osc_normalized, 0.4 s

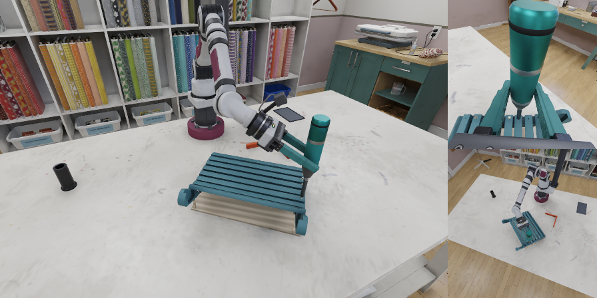R 601 49 220, 62 63 -46, 71 -70 0, 38. Camera 926 -336 564, -75 35 -56, 42 91 0

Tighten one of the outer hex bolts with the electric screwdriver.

[0.003, 0.002, 0.028, 0.000, 0.000, 0.000, 1.00]
